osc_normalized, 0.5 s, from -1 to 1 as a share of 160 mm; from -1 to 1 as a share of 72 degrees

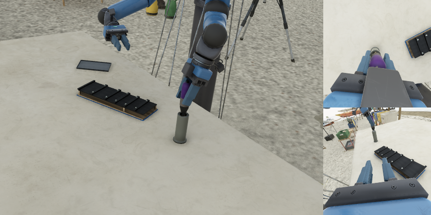R 363 -8 164, 17 94 -29, 98 -18 0, 30. L 439 474 164, 33 -9 -94, -27 -96 0, 37. Base. Camera 1222 1280 735, -57 -67 -48, -79 61 9

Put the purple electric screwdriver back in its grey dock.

[0.000, 0.000, 0.000, 0.000, 0.000, 0.000, 0.37, 0.004, -0.007, -0.127, 0.000, 0.000, 0.000, 0.41, 0.000, 0.000, 0.000]
